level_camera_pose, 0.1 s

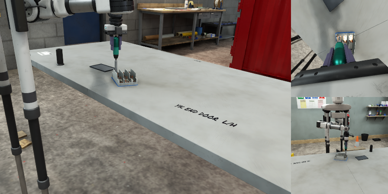R -148 280 1361, 0 100 0, 87 0 49, 31. Base. Camera 1210, 2 38 92, 100 -4 0
R463570590500600500587500549031 B500500500

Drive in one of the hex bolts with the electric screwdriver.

R463570589500600499587501549001
